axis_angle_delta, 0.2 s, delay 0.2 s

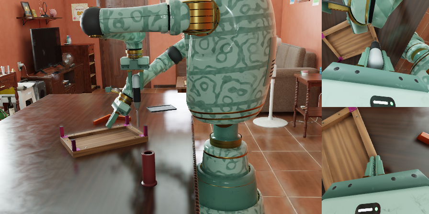R 510 39 38, 44 38 -81, 64 -77 -1, 4. L 363 50 221, 1 -3 -100, -95 -30 0, 32. Base. Camera -227 1250 483, 36 -90 -26, -93 -37 -3

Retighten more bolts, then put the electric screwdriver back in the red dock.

right position: 0.0 0.0 -0.2; rotation: -0.82 0.50 0.26 0.2; gripper: 0.7
left position: 0.0 0.0 0.1; gripper: 2.3
base: 0.0 0.0 0.0
